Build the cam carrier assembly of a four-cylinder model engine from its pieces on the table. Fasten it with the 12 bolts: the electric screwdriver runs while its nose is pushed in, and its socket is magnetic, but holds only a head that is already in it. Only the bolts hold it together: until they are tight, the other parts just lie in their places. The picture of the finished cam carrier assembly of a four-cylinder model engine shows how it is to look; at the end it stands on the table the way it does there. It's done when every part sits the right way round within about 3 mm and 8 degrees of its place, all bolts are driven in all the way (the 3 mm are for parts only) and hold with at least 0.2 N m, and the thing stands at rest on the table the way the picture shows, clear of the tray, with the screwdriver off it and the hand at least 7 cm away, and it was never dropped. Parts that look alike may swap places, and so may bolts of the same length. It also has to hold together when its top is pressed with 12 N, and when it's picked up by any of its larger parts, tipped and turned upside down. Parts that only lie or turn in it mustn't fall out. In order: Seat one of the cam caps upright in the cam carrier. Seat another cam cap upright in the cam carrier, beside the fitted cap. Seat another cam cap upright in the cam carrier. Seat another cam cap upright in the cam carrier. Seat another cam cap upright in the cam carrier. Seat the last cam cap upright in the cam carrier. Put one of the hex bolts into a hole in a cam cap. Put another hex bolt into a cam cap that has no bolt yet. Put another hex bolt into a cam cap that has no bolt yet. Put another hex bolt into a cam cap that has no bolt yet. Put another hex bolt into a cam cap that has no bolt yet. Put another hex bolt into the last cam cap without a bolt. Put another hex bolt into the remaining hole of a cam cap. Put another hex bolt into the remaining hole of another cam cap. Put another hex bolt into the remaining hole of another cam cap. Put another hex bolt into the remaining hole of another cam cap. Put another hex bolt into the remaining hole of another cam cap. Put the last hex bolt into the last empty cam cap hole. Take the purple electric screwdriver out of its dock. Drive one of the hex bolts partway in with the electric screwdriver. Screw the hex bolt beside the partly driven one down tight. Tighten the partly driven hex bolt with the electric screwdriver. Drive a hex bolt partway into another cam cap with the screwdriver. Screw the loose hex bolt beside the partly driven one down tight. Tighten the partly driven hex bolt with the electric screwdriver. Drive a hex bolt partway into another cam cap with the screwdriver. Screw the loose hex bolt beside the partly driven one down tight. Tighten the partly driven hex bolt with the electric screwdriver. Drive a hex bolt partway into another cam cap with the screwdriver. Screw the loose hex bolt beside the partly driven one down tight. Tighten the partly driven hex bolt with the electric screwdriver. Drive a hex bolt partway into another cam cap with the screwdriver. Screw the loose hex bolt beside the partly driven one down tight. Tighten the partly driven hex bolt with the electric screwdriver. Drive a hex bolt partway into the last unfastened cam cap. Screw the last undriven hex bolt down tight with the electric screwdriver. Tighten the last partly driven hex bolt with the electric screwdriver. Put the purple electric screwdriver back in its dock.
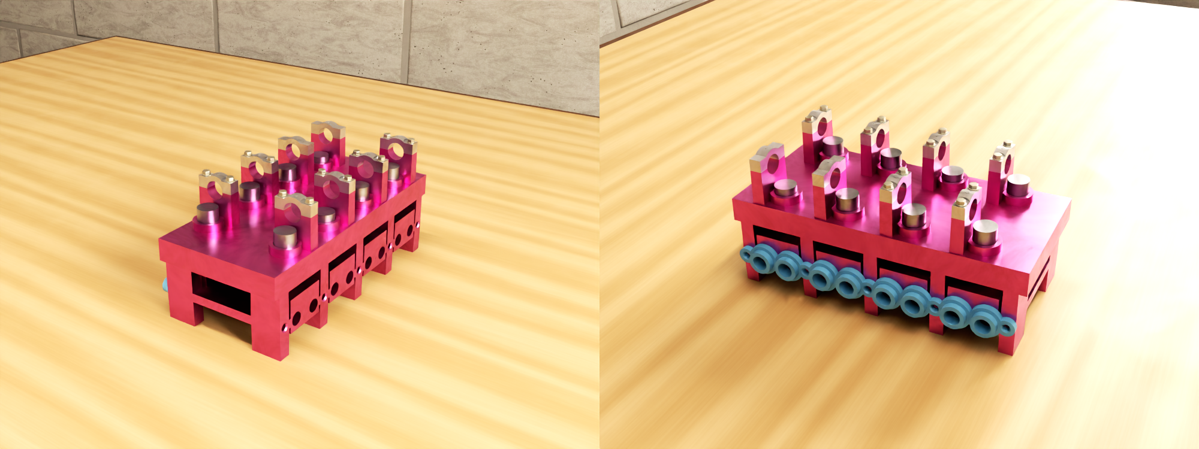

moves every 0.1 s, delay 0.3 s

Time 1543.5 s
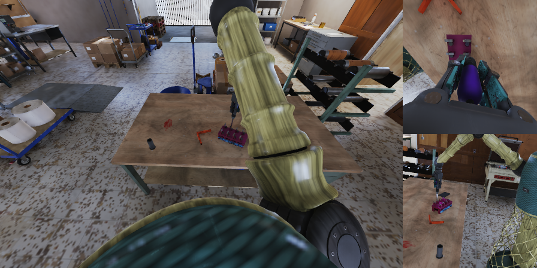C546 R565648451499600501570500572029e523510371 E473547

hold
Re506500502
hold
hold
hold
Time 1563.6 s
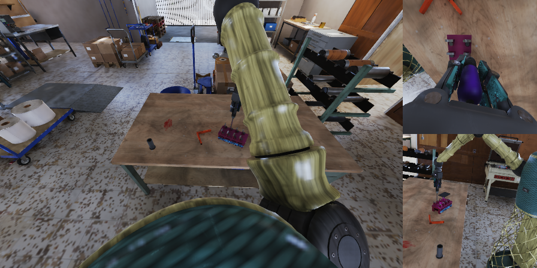C546 R564647451499600500570500572029e525508370 E473547

hold
hold
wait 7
R500501499
R500504499
R499506500
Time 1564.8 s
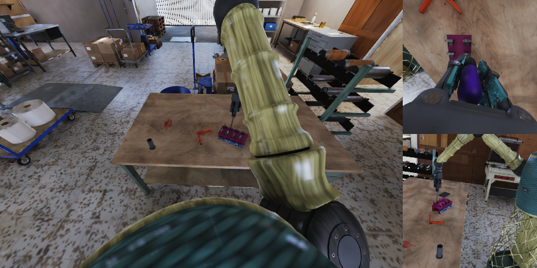C546 R564647451499600500570501572029e525508370 E473547

hold
hold
R500504499
hold
R500504499
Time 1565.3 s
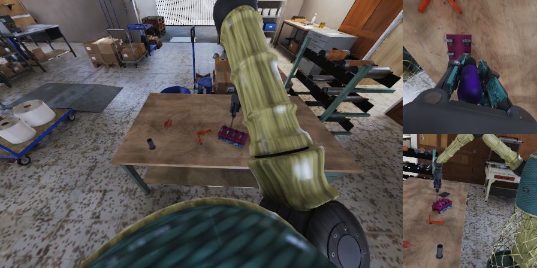C546 R565649451499600500570501572029e525510371 E473547

hold
R499505500
hold
hold
R500505499
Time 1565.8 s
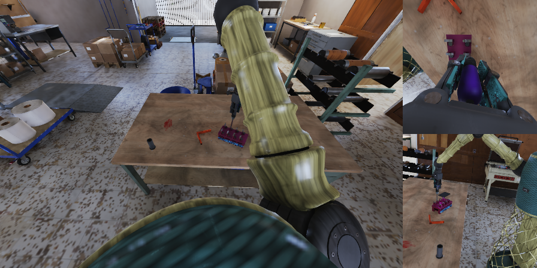C546 R565649451499600500570500572029e526510372 E473547

hold
hold
R499505500
hold
hold
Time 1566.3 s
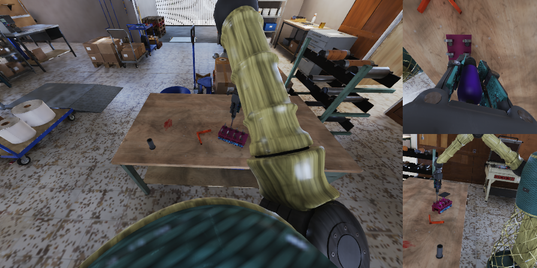C546 R565649451499600501570500572029e526510372 E473547

hold
R500505500
hold
hold
hold
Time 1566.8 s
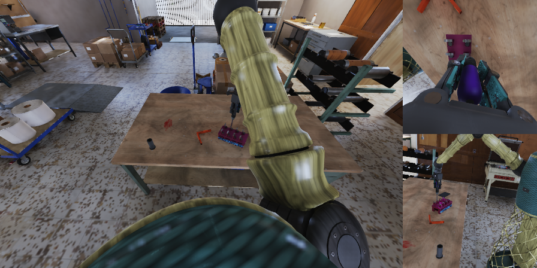C546 R565650451499600500569500572029e526510372 E473547

R499506499
hold
hold
R500505500
hold
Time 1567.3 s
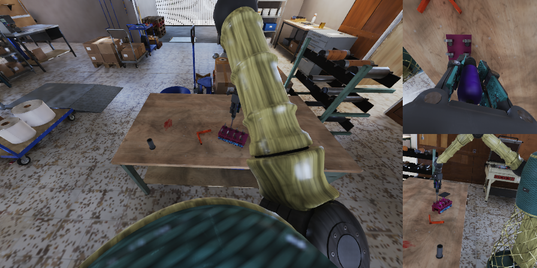C546 R565650451499600501570500572029e526510372 E473547

R499506500
hold
hold
hold
hold
